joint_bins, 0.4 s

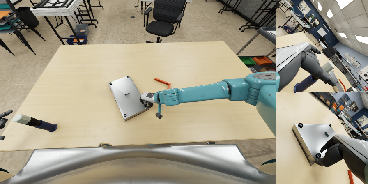R joints 73 38 -109 115 26 -42 55, 386 -55 815, 0 2 -100, 63 77 2, 14, tips 14 27 125, 15 67 126, 6 43 74. L joints -18 41 52 50 137 -98 -14, 245 556 954, 35 -93 7, -94 -35 0, 71, tips 15 12 123, 15 -104 124, 6 -44 75. Torso joints 327. Base. Head -1 58. Camera 131 -2 1368, 53 -1 -85, -2 -100 0

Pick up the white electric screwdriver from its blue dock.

149 141 123 133 159 136 110 37 128 128 128 128 128 128 128 128 128 128 128 128 128 128 128 128 188 128 128 128 128 128 128 128 128 128 128 128 128 128 128 128
